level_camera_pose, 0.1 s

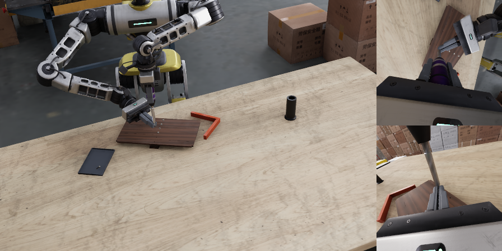R -210 1057 1474, 69 24 -69, -71 0 -71, 2. L -202 928 1466, 0 100 0, -3 0 100, 33. Base. Camera 1139, -4 59 81, 100 7 0
R447764619569524431429500429002 L449732616500600500497500600033 B500500500

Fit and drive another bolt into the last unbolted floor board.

R448764619569523431429500430000 L449732617500600500497500600015
